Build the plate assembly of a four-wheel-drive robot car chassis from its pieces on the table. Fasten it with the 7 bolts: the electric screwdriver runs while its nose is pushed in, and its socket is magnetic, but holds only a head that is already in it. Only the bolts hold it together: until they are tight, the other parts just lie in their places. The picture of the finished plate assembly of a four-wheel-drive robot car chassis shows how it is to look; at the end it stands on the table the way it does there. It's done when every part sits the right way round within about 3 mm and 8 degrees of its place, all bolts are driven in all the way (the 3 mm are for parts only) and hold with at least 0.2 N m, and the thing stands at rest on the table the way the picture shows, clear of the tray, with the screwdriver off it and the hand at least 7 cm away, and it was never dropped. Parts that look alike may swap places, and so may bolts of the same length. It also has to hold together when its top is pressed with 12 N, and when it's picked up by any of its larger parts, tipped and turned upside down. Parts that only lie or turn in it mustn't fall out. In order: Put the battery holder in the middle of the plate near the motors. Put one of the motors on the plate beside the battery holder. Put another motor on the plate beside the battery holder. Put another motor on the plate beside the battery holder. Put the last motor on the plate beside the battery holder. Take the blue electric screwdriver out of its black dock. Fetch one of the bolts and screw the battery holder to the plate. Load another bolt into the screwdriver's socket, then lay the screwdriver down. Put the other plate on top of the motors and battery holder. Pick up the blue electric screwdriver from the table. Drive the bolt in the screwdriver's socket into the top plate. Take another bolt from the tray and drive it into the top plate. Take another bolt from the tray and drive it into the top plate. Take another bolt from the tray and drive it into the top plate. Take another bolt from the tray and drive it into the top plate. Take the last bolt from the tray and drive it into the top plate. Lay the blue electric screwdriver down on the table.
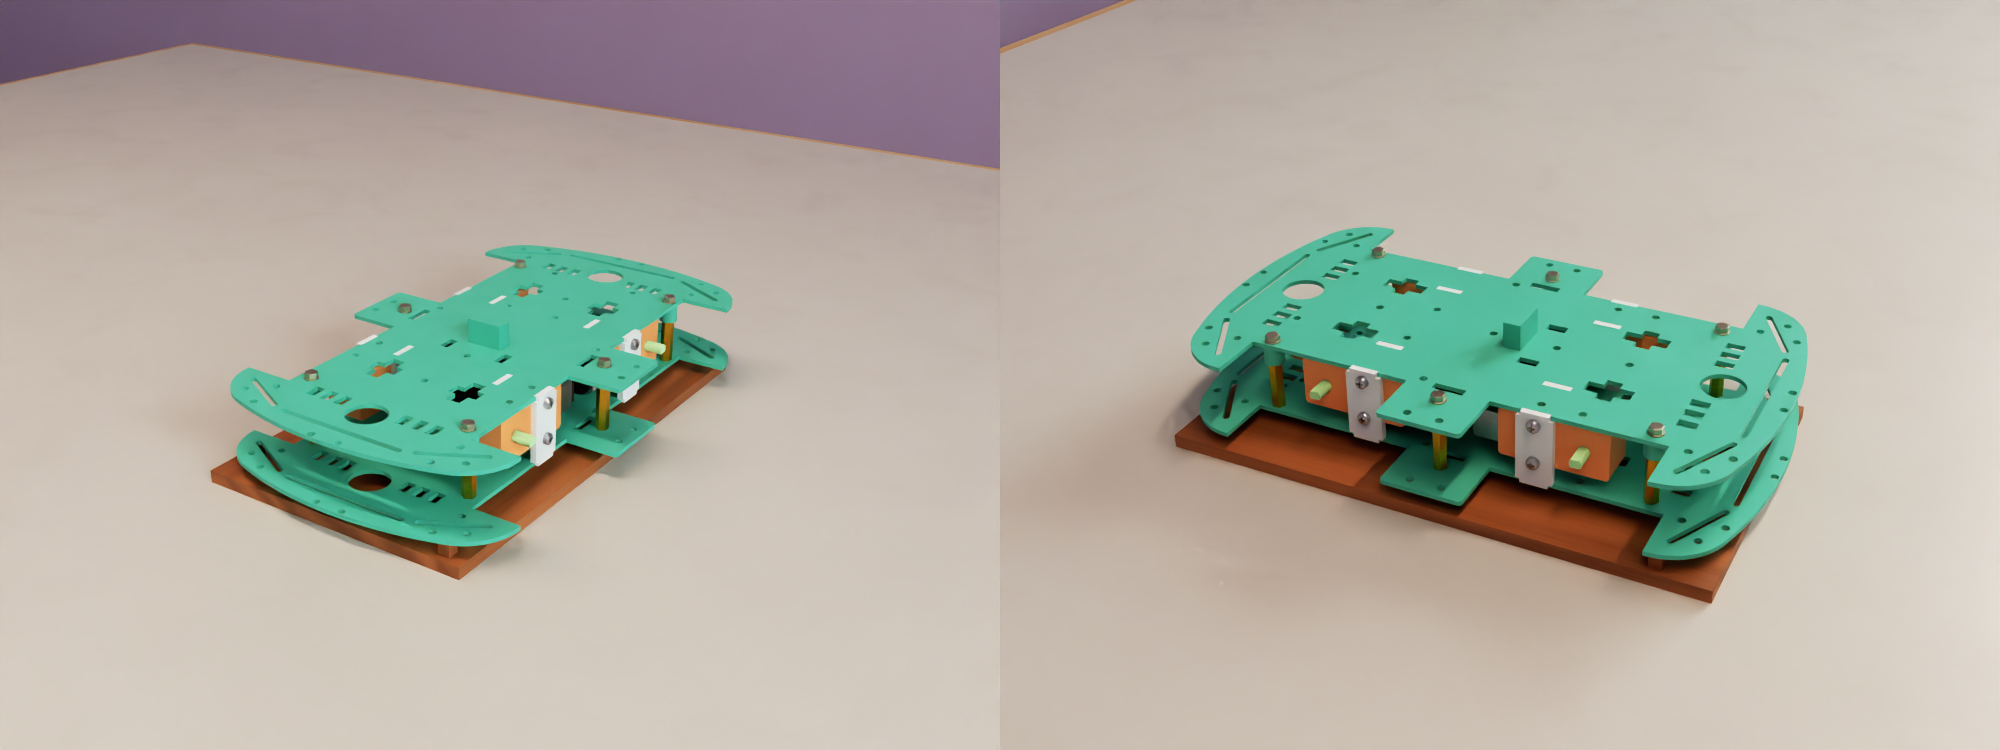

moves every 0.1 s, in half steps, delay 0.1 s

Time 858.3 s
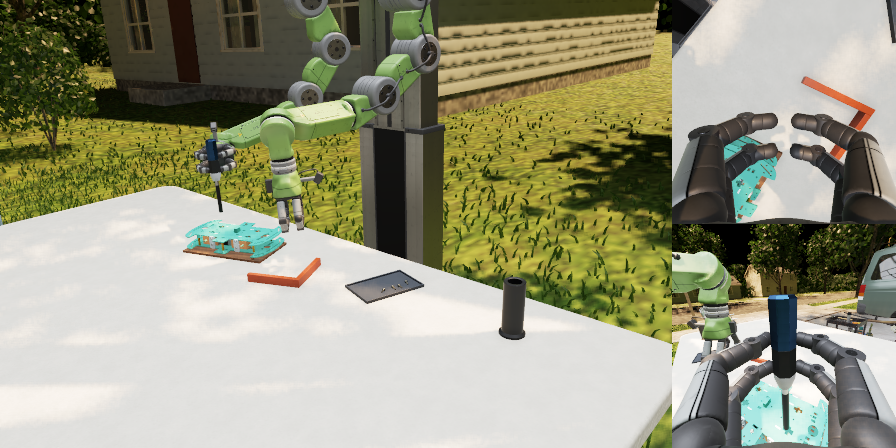C519 R414579617514502401401503487021t519482645i518518645m482519645r482482644e471550708 L470616573505600499508498400012t519514631i518486630m482486630r482515630e524542621

R576496426499480501500i499465481m499464480r499536480 L588510442501442499500e526508487
R576498426499480501500i499465481m499464480r499536480e488496481 L588512442501442499500
R574498427500480500500t499524489i499465481m499464480r499536480 L588512442501440499500
R570500431500482500500i499465481m499464480r499536480 L586510440503442497500
R564512439500484500500i499465481m499464480r499536480 L586508440503442497500
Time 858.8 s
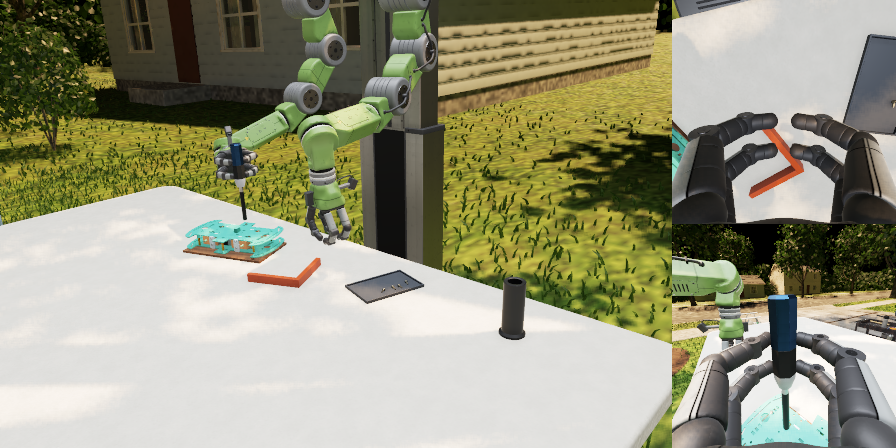C519 R433578598531501405405502469021t519482645i518518645m482519645r482482644e469550704 L493619558503600503557500418012t519514631i518486630m482486630r482515630e531542618

R545518457500488500500i499465480m499464479r499536480 L587504438502442496500
R525522474500492500500i499465480m499464479r499536480 L589506441502442496500
R510524491i499465480m499464479r499536480 L589506441503442494500e516498453
R501518499i499465481m499464480r499536480e489500488 L588504442503442494500
Ri499465481m499464480r499536480 L583502446503444494500
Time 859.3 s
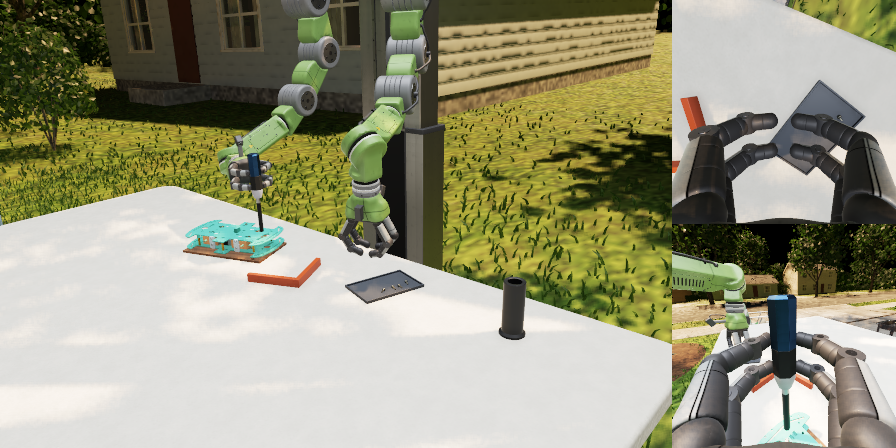C519 R444584588540502408408503460021t518481645i518518645m482519645r482482644e466552698 L515621543503600508591501458012t519514631i518486630m482486630r482515630e535541607

R499498501i499465480m499464479r499536480 L575500448503448494500
Ri499465480m499464479r499536480 L557504462503460494500
R501498501i499465481m499464480r499536480 L538500474502474496500
Ri499465481m499464480r499536480 L519500488499486499500
Ri499465480m499464479r499536480
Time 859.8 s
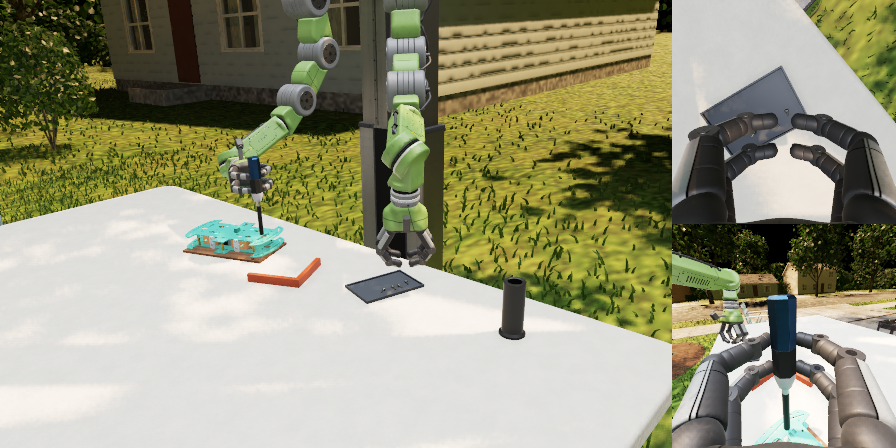C519 R444585588540502408408503460021t518481645i518518645m482519645r482482644e465551697 L532622532502599514600498496012t519514631i518486630m482486630r482515630e539537595

Ri499465480m499464479r499536480
Ri499465481m499464480r499536480 L500496503
Ri499465481m499464480r499536480
Ri499465480m499464479r499536480
Ri499465480m499464479r499536480
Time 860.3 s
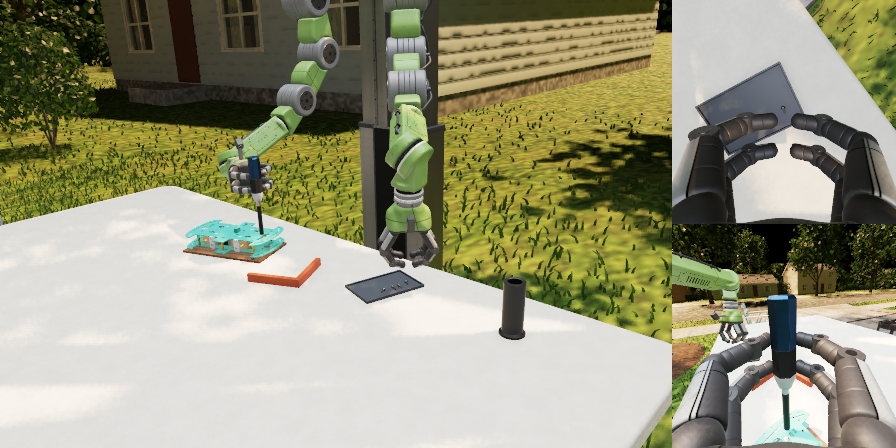C519 R444585588540502408408503460021t518481645i518518645m482519645r482482644e465551697 L532622532502599513600498499012t519514631i518486630m482486630r482515630e540537594

Ri499465481m499464480r499536480
Ri499465481m499464480r499536480
Ri499465481m499464480r499536480
Rt501524488i499465480m499464479r499536480
Ri499465480m499464479r499536480
Ri499465481m499464480r499536480
Ri499465481m499464480r499536480
Ri499465481m499464480r499536480
Ri499465481m499464480r499536480
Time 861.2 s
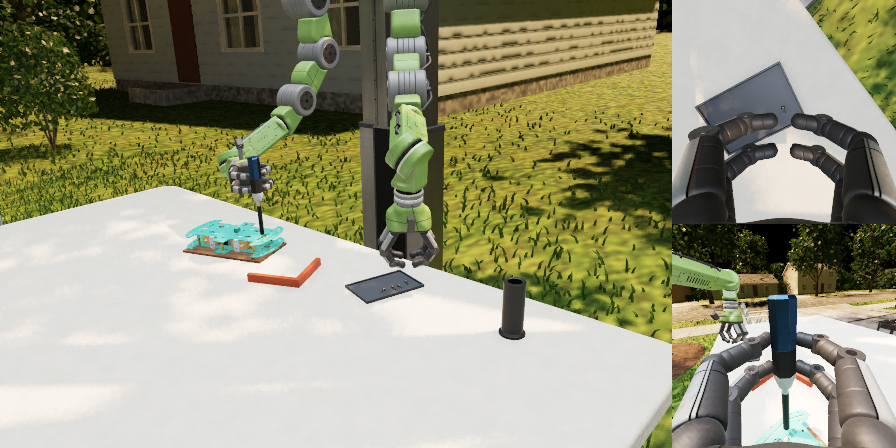C519 R444585588540502408408503460021t519481645i518518645m482518645r482482644e465551697 L532622532502599513600498499012t519514631i518486630m482486630r482515630e540537594

Ri499465481m499464480r499536480
Ri499465481m499464480r499536480
Ri499465481m499464480r499536480
Ri499465481m499464480r499536480
Ri499465481m499464480r499536480
Ri499465481m499464480r499536480
Ri499465481m499464480r499536480
Ri499465481m499464480r499536480
Ri499465481m499464480r499536480
Ri499465481m499464480r499536480
Ri499465481m499464480r499536480
Ri499465481m499464480r499536480
Ri499465481m499464480r499536480
Ri499465481m499464480r499536480
Ri499465481m499464480r499536480
Ri499465481m499464480r499536480
Ri499465481m499464480r499536480
Ri499465481m499464480r499536480
Ri499465481m499464480r499536480
Ri499465481m499464480r499536480
Rm499464480r499536480
Rt499524489m499464480r499536480
Rm499464480r499536480
Rm499464480r499536480
Rt500524488i499465480m499464480r499536480
Ri499465480m499464480r499536480
Ri499465481m499464480r499536480
Ri499465481m499464480r499536480
Ri499465481m499464480r499536480
Ri499465481m499464480r499536480
Ri499465481m499464480r499536480
Ri499465481m499464480r499536480
Ri499465481m499464480r499536480
R500498506i499465481m499464480r499536480
R501502513500500503500i499465481m499464480r499536480
R501504518498500504500i499465481m499464480r499536480
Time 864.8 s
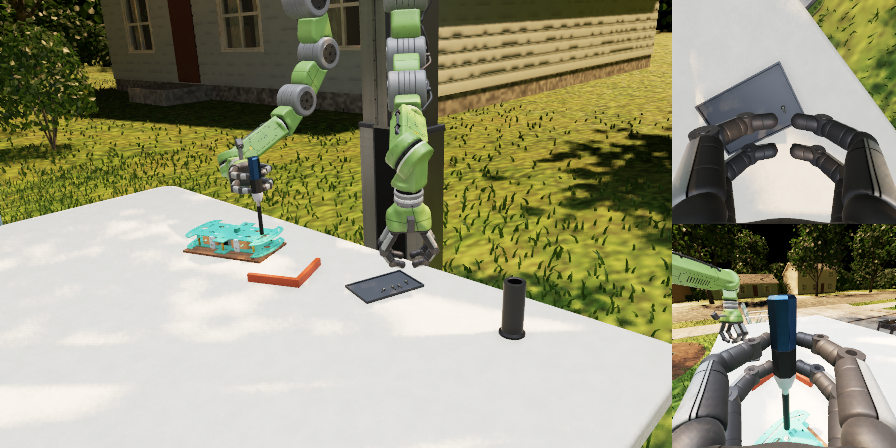C519 R444585588540502408408503460021t518481645i518518645m482519645r482482644e465551697 L532622532502599513600498499012t519514631i518486630m482486630r482515630e540537594

R501506516i499465481m499464480r499536480
R500504508i499465481m499464480r499536480
R500504503i499465481m499464480r499536480
R500506503i499465481m499464480r499536480 L500498503
R501508504i499465481m499464480r499536480
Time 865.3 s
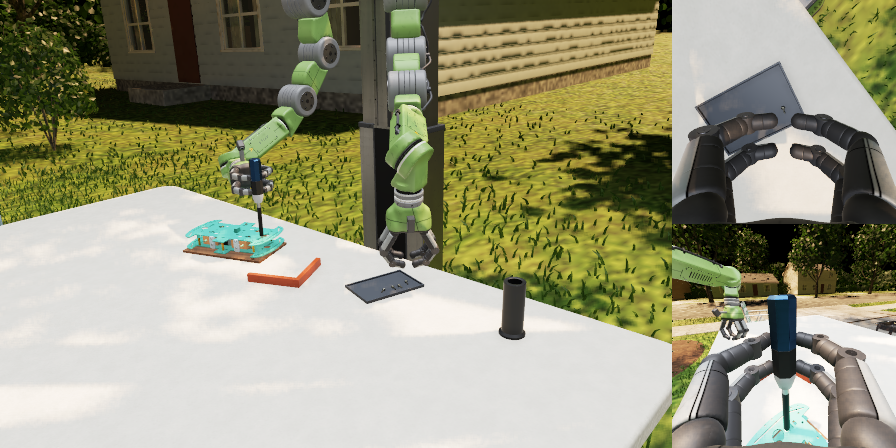C519 R444587590540502408408501460021t518481645i518518645m482519645r482482644e466551698 L532622532502599513600498499012t519514631i518486630m482486630r482515630e540537594

R501508504i499465481m499464480r499536480
R503510506i499465480m499464480r499536480
R501512504i499465480m499464480r499536480
R501512504i499465481m499464480r499536480
R500510503i499465481m499464480r499536480
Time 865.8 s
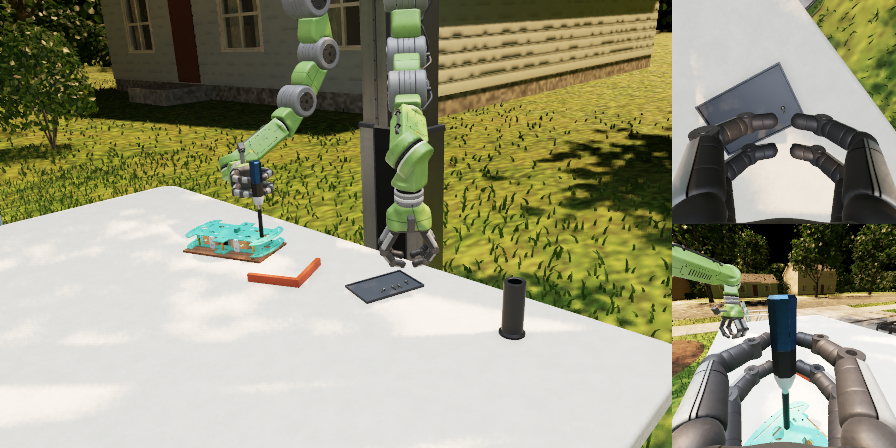C519 R444588591540502408408500460021t519481645i518518645m482519645r482482644e465552697 L533622532502599513600498499012t519514631i518486630m482486630r482515630e540537594

Ri499465481m499464480r499536480
R504506504i499465480m499464480r499536480
R504500504i499465480m499464480r499536480
R504494504i499465480m499464480r499536480
R503490503i499465481m499464480r499536480
